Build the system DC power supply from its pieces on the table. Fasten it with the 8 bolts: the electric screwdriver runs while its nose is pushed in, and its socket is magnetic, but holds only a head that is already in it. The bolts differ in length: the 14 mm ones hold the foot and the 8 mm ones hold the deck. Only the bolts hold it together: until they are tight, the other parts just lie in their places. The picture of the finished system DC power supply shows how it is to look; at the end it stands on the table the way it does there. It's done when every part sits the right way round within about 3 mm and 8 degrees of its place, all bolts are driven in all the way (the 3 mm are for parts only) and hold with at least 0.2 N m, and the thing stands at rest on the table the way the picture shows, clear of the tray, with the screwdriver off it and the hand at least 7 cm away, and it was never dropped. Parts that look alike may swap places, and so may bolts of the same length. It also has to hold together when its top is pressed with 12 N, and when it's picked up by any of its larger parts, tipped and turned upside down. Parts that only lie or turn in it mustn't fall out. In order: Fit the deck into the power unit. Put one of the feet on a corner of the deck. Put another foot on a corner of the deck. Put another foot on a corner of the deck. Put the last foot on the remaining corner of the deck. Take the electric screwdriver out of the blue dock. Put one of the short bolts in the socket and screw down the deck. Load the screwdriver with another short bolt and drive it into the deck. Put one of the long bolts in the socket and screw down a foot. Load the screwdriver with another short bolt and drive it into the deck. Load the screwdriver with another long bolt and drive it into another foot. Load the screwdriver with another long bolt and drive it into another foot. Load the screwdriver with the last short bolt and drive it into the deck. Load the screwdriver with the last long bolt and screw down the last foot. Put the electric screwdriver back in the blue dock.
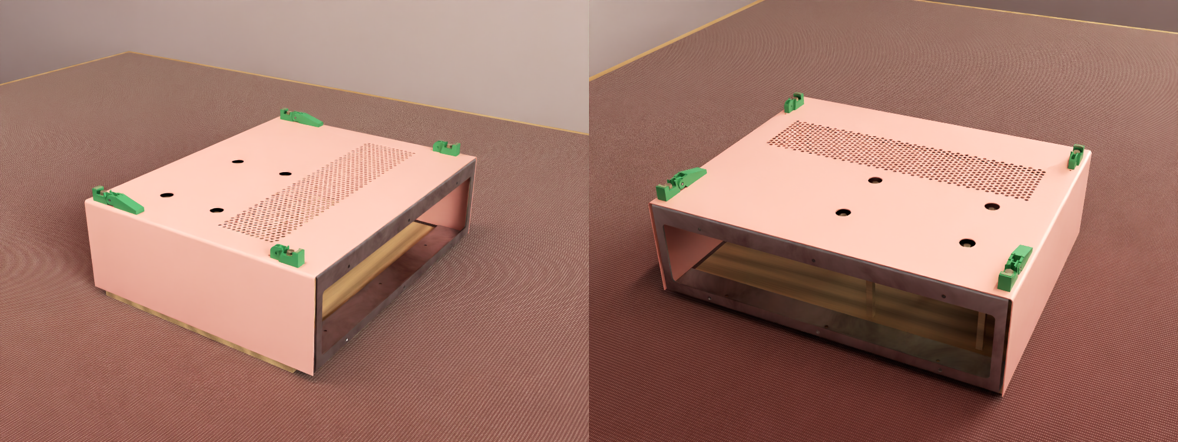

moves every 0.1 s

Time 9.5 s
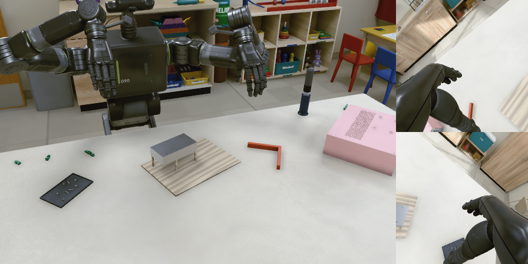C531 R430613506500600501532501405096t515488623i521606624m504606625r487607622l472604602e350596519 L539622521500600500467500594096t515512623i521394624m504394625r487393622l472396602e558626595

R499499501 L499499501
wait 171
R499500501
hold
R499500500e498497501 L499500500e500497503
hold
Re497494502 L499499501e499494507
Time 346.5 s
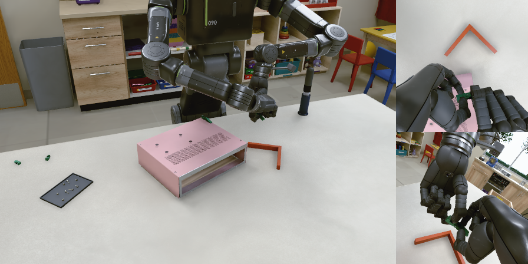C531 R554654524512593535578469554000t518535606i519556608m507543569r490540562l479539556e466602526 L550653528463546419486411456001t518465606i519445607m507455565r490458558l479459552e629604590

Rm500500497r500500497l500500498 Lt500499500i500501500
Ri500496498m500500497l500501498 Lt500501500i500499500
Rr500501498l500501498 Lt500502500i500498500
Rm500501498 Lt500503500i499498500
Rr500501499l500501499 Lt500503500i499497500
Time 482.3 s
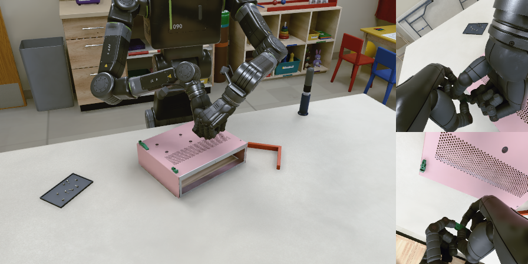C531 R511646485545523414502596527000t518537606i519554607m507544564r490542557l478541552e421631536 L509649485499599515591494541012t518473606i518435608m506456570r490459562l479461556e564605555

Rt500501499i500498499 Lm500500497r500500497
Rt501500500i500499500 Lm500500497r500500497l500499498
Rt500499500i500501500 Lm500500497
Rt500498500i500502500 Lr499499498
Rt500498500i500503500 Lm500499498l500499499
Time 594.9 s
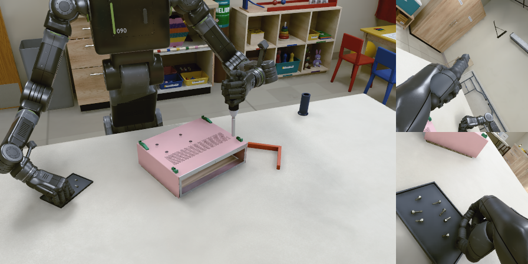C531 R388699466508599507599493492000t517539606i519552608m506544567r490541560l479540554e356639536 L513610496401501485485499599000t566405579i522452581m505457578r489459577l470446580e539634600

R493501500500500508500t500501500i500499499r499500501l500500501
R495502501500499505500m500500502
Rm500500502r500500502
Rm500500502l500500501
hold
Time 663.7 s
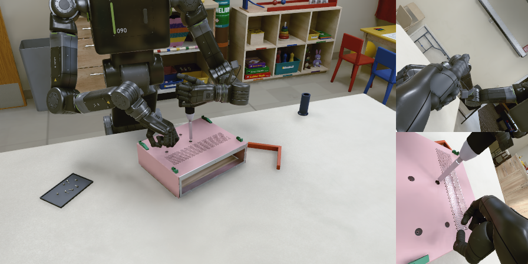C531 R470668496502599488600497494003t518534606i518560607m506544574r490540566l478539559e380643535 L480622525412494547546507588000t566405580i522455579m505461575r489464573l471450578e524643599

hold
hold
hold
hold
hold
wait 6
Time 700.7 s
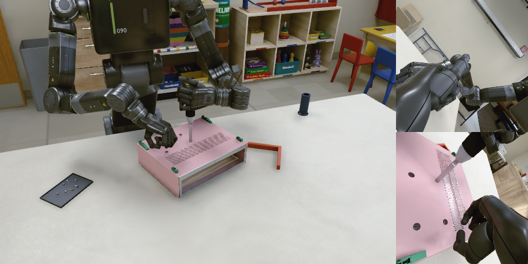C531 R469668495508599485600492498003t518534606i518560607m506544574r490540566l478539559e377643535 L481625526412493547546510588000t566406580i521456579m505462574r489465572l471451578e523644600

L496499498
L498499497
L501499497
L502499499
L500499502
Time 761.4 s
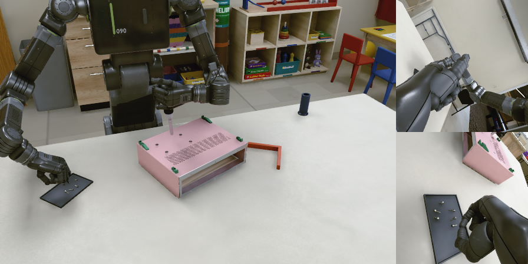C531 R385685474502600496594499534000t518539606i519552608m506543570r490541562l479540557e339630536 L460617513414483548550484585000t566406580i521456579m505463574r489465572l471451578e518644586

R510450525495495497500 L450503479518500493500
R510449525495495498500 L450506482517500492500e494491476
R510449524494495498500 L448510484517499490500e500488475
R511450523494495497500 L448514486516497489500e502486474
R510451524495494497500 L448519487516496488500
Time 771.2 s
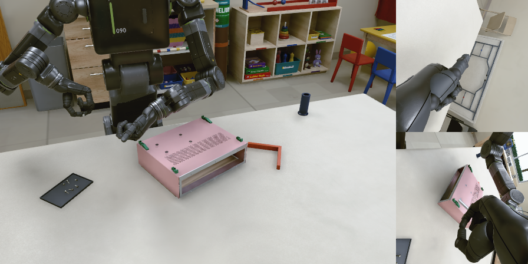C531 R407640498520593470582501557000t518539606i519552608m506543570r490541562l479540557e329625542 L438629469405476479505423564000t566406580i521456579m505463574r489465572l471451578e512638568

R516525488507509496500e518518505 L538474469502484511500e515490493
R521533486509511495500 L538475470502485510500
R525539488510511495500 L531480476501488508500
R526540491510511496500 L522483484501490506500e504495496
R528540497510510496500 L511491493501494504500
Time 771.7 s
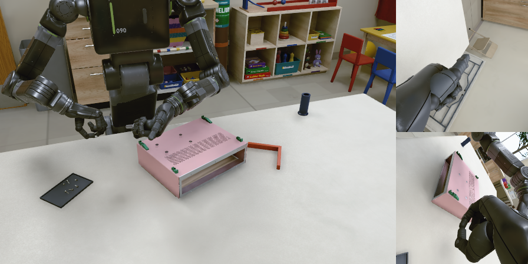C531 R417658492523596481590487541000t518539606i519552608m506543570r490541562l479540557e340635545 L455618454418462457503423563000t566406580i521456579m505463574r489465572l471451578e516634565

R530539501510510497500 L505495498
R529537505509508498500
R528534506508506499500
R524527506507505499500
R518518505505504500500
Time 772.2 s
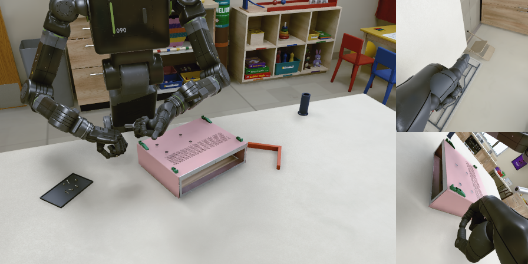C531 R432677494524597494594478526000t518539606i519552608m506543570r490541562l479540557e352642547 L456617453420461455503423563000t566406580i521456579m505463574r489465572l471451578e516634565

R510509504502502500500
hold
L500498502501500500500
R500499501500500500500
hold
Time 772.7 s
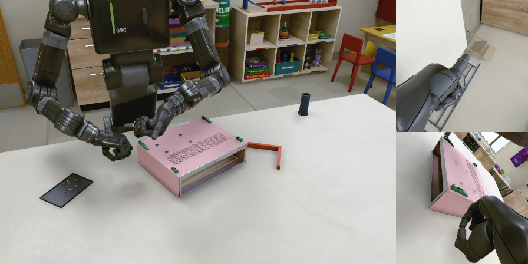C531 R434680495524597496595477523000t518539606i519552608m506543570r490541562l479540557e354643548 L456617453420461455503422563000t566406580i521456579m505463574r489465572l471451578e516634565

hold
hold
L500498501
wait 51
R498492501500498499500t501503498i501497498m500500499
R494480501500494497500t501504498i501496498m500500497r500500497l500500498
R489465500500490495500e493493489
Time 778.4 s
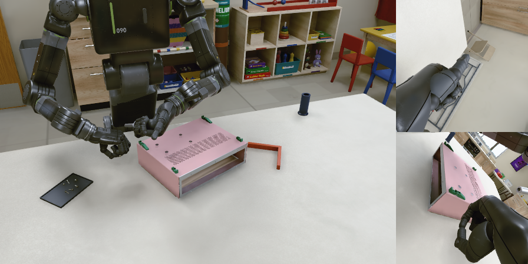C531 R433675495527596498593475529000t518539606i520551608m506543569r490541561l479540556e353642547 L456617453420461455503422563000t566406580i521456579m505463574r489465572l471451578e516634565

R486454499500487493500i500496498m500500497l500500498
R484447499500485492500t501505498m500500497r500501497l500501498
R484444499500483491500m500500497l500501498
R490450500500483491500m500500497r500501497l500501498
R501461501500483491500m500501498r500501498l500501498
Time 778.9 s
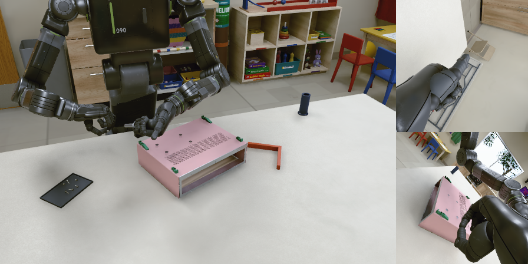C531 R427649494540591506577462552000t518539606i519551608m506543564r490542557l478541552e349636537 L456617453420461455503422563000t566406580i521456579m505463574r489465572l471451578e516634565

R513478502500484492500
R521494503500487494500m500501499
R524505504500491495500m500501499
R522507503500493496500
R516505503500494497500
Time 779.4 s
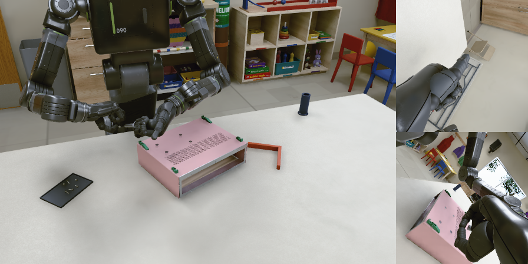C531 R437648495547587515561455565000t518539606i519551608m506545563r490543556l478542551e359636530 L456617453420461455503422563000t566406580i521456579m505463574r489465572l471451578e516634565

R508502502
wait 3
R501499501
hold
hold
Rt500505497
hold
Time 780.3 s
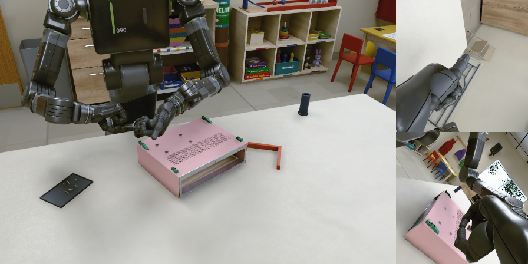C531 R438649495548586516560455566000t518539606i519551608m506545563r490543556l478542551e361636529 L456617453420461455503422563000t566406580i521456579m505463574r489465572l471451578e516634565

hold
hold
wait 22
R502498503
R503498504
R504498505
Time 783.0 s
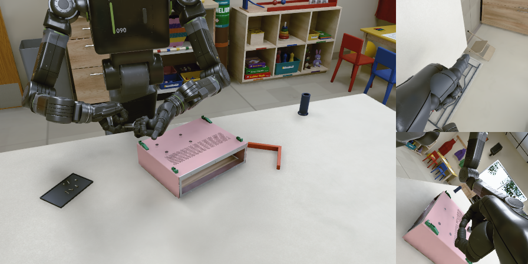C531 R439649496548586516560455566000t518539606i519551608m506545563r490543556l478542551e361636529 L456617453420461455503422563000t566406580i521456579m505463574r489465572l471451578e516634565

R504497505
R504497504
R503498502
R503497500
R502497499
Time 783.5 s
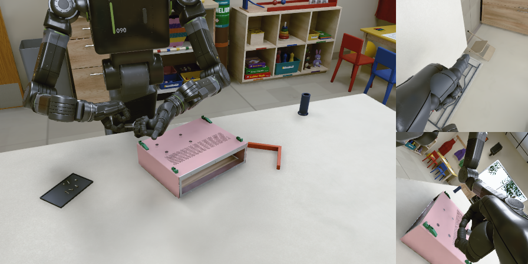C531 R440648496548586516560455566000t518539606i519551608m506545563r490543556l478542551e362636529 L456617453420461455503422563000t566406580i521456579m505463574r489465572l471451578e516634565

hold
hold
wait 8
R501498501
hold
hold
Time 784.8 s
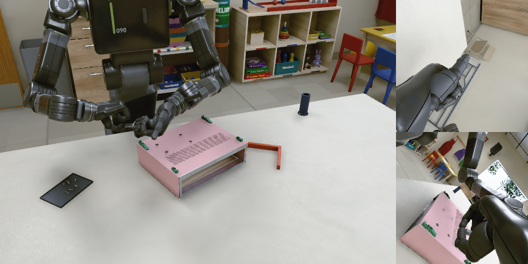C531 R441647496548586516560455566000t518539606i519551608m506545563r490543556l478542551e362636529 L456617453420461455503422563000t566406580i521456579m505463574r489465572l471451578e516634565

hold
hold
R500499501
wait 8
R501499501
hold
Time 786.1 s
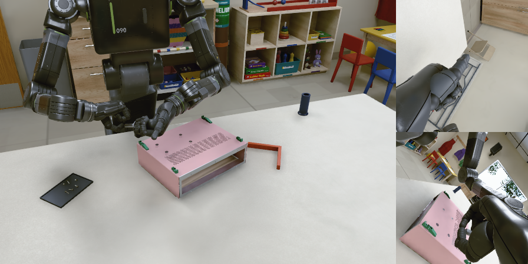C531 R441648496548586516560455566000t518539606i519551608m506545563r490543556l478542551e362636529 L456617453420461455503422563000t566406580i521456579m505463574r489465572l471451578e516634565

hold
R501499501
R502498501
hold
R501497501
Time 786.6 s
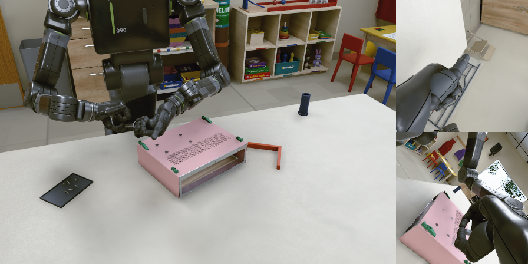C531 R441647496548586516560455566000t518539606i519551608m506545563r490543556l478542551e363636528 L456617453419461456503422563000t566406580i521456579m505463574r489465572l471451578e516633565

R500497501
R499498500
R499499500
R500501500
R501501501
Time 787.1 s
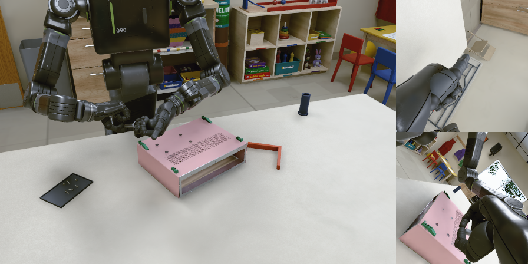C531 R441648495548586516560455566000t518539606i519551608m506545563r490543556l478542551e362636528 L456617453420461455503422563000t566406580i521456579m505463574r489465572l471451578e516634565

R503499502
hold
R501496502t499505497
R499496501
R498497499
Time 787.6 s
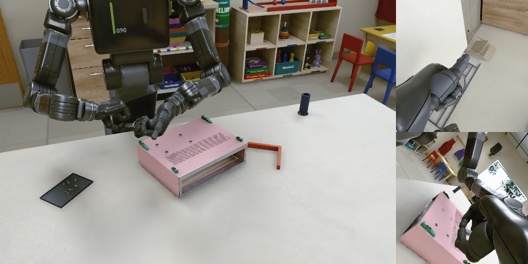C531 R441647496548586516560455566000t517539606i519551608m506545563r490543556l478542551e363636528 L456617453420461455503422563000t566406580i521456579m505463574r489465572l471451578e516633565

R499500499
R500502500
R502502501
R503500502
R503497503
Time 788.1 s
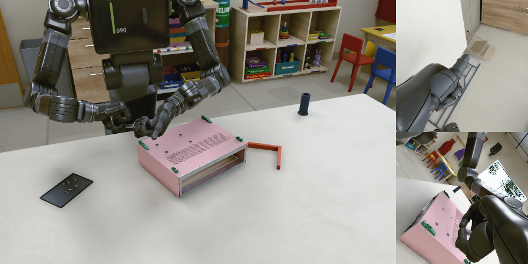C531 R441648495548586516560455566000t517539606i519551608m506545563r490543556l478542551e363636528 L456617453420461455503423563000t566406580i521456579m505463574r489465572l471451578e516634565

R501495502 Lr500500497
R499495501t501505497
R498498499 Lm500499495
R498500499 Lr500499496
R501500500
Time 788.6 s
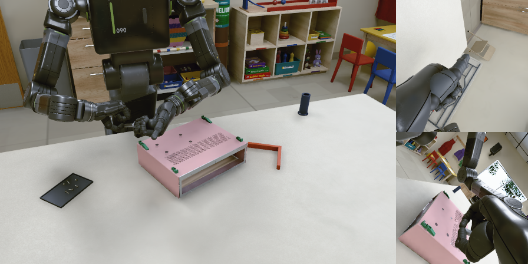C531 R441647495548586516560455566000t517539606i519551608m506545563r490543556l478542551e363636528 L456617453420461455503422563000t566406580i521456579m505463573r489465571l471451578e516634565

Li501500497
R502499501
hold
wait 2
Re497497496
hold
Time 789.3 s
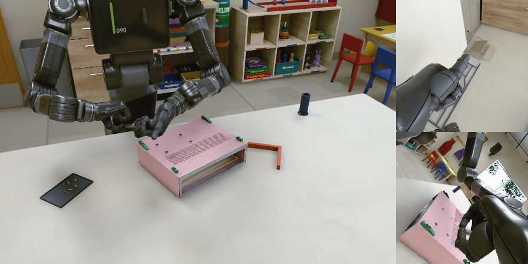C531 R441647495548586516560455566000t517539606i519551608m506545563r490543556l478542551e362636527 L456617453420461455503423563000t566406580i522456579m505463573r489465571l471451578e516634565

R500499502
R499500503
R498500503
R498500503
R499500503
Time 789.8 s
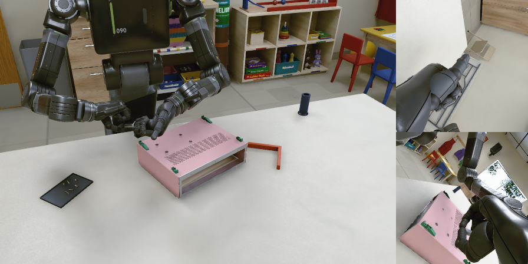C531 R441647495548586516560455566000t517539606i519552608m506545563r490543556l478542551e361636528 L456617453420461455503422563000t566406580i522456579m505463573r489465571l471451578e516634565

hold
hold
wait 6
Rt501503498i501497498
Rt500501500i500499500
Rt500499500i500501500
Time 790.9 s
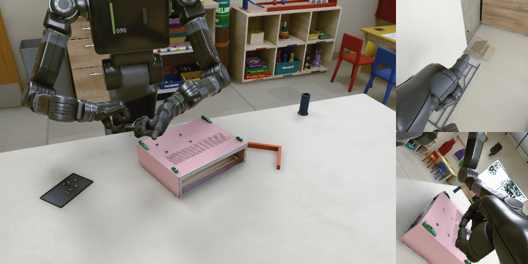C531 R441648496548586516560455566000t517539606i519552608m506545563r490543556l478542551e361636528 L456617453420461455503422563000t566406580i522456579m505463573r489465571l471451578e516634565

Rt500498500i500502500
Rt500497500i500503500
Rt500497500i499503500
Rt501496500i499506500m500499505r500499502l501498503
Rt501498500m500498507r500498506l500499503
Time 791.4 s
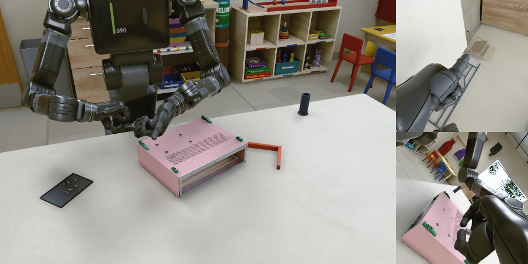C531 R441648496548586516560455566001t517535606i518557608m506544565r490542557l478541553e361636528 L456617453420461455503422563000t566406580i522456579m505463573r489465571l471451578e516634565

Rm500499505r500499504l500499504
Rm500498504r500499503
Rm500499504r500500502l501498504
hold
Rr500500502l501499503
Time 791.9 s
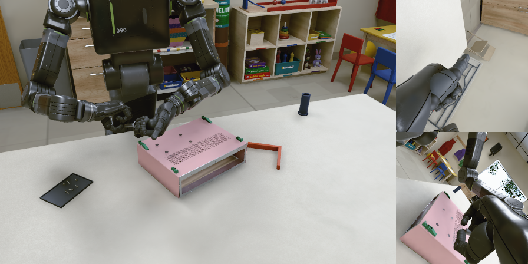C531 R441648496548586516560455566001t518534606i518559608m507542572r490541563l479539558e361636528 L456617453420461455503422563000t566406580i522456579m505463573r489465571l471451578e516634565

Rm500501502r500500502
Rr500500502
Rr500500502l500500501
Rm500501501
Rr500499501
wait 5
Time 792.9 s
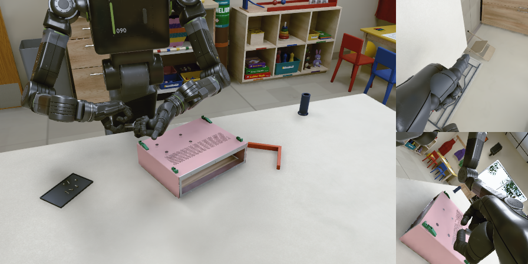C531 R441648496548586516560455566002t518534606i518559608m507544574r490540566l479539560e361636528 L456617453420461455503422563000t566406580i522456579m505463573r489465571l471451578e516634565

hold
hold
hold
hold
hold
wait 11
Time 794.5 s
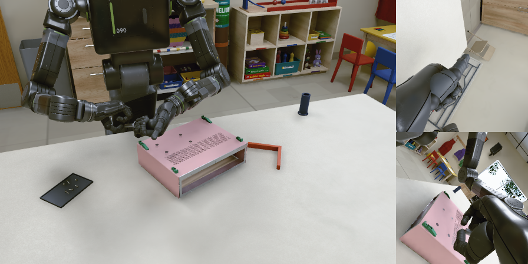C531 R441648496548586516560455566002t518534606i518559608m507544574r490540566l479539560e361636528 L456617453420461455503422563000t566406580i522456579m505463573r489465571l471451578e516634565

hold
hold
hold
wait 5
L503495498
L506492494
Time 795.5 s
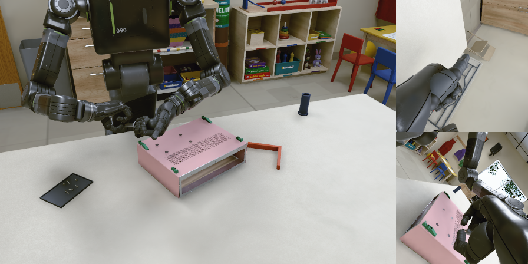C531 R441648496548586516560455566002t518534606i518559608m507544574r490540566l479539560e361636528 L457616453420461455503422563000t566406580i522456579m505463573r489465571l471451578e516633565

L507490499497502498500
L506491509492503496500
L506490519488505495500
L505489525485506494500
L505489528483507493500
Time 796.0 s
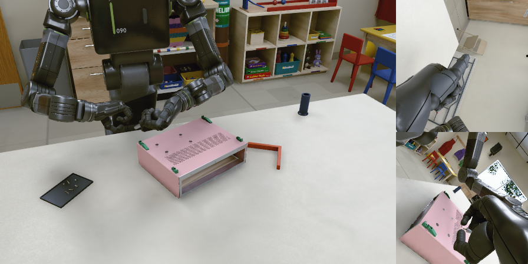C531 R441648496548586516560455566002t518534606i518559608m507544574r490540566l479539560e361636528 L459611460414460469502435576000t566406580i522456579m505463573r489465571l471451578e519634568

L506489528483506493500
L505489527483506493500
R500499501 L505488527483507493500
R494498506 L504489528483507493500
R488496510 L502491529483507492500
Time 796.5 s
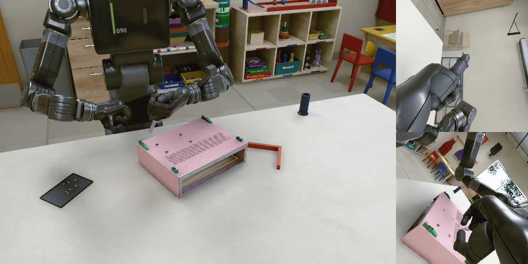C531 R439647497548587516560455566002t518534606i518559608m507544574r490540566l479539560e360636528 L462607474407466490505461592000t566405580i522456579m505463573r489465571l471451578e521637576

R496502504501505502500 L499495534483507492500
R513510492502511505500t500499500i500501499 L495498539483507493500
R530519483503516507500 L491504544483507493500
R538524479503518507500i500501500 L488507547483507493500
R539526477503518507500 L485511549484507493500
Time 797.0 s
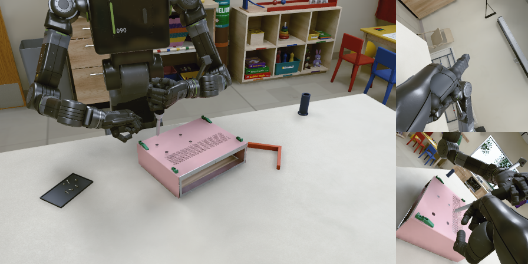C531 R449656491542590510577459549003t517534606i518560608m507544574r490540566l479539560e364637529 L457609496403478510513488599000t566405580i522456579m505463573r489465571l471451578e520642587

R538525476503518507500 L483513550484507493500
R532521479502515506500 L483514549484506493500
R525516485501512504500 L483515545485506494500
R514508492500507502500 L488517532490504496500
L493519516495503498500
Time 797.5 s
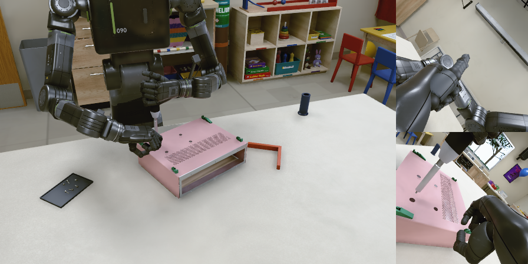C531 R462664483536593505588464531003t517534606i518560608m507544574r490540566l479539560e376638527 L450618517403491521521509597000t566405580i522456579m505463573r489465571l471451578e516647603

L497514505
L499506501r500500497
R500500500
L500499501499500498500
Lr500499496
